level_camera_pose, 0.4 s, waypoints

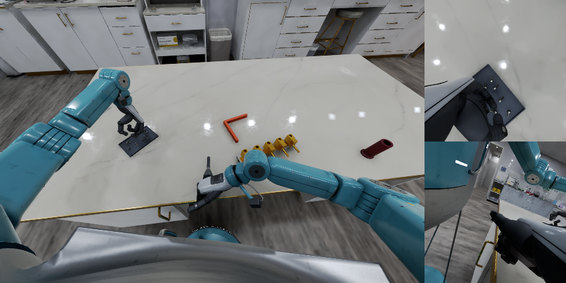R -24 509 100, -21 92 -34, -98 -19 11, 0, tips 66 95 79, 21 37 75, 4 36 73. L -354 478 355, -42 61 -67, -45 -78 -43, 4, tips 18 -33 106, 18 -61 108, 6 -43 74. Base. Camera 533, 0 82 57, 100 0 0
R494627275479592466402481511000t500500500i500500500m500500500 L412619339458561433455422457004t500500500i500500500m500500500 B500500500

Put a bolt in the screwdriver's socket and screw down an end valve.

R494627275479592467402481511000t498501500i501502491m501502491 L410619338470560426495421439004
